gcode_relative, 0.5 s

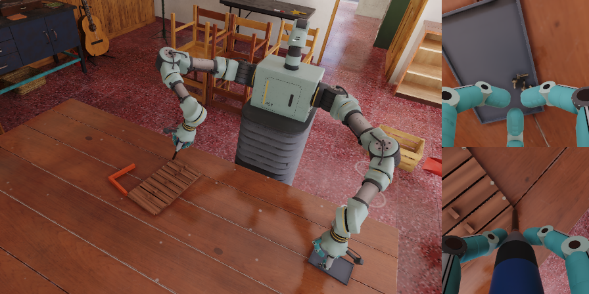R 416 -341 119, -5 -37 -93, -96 -24 15, 21, tips 0 -18 146, 17 9 146, -17 8 146. L 584 396 31, 0 0 -100, 99 12 0, 14, tips 0 15 133, 13 -7 133, -13 -8 132. Base. Camera 1290 244 997, -71 -30 -64, -45 89 8

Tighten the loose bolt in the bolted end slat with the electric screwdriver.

T1 G91 G1 X1.0 Y9.7 Z4.0 A-4.3 B0.2 C0.1 S6.1
T1 M100 (index) 0.4 -1.3 0.9
T1 M100 (middle) 0.0 0.1 0.2
T2 G91 G1 X0.1 Y0.4 Z-0.3 A0.0 B0.0 C0.0 S13.6
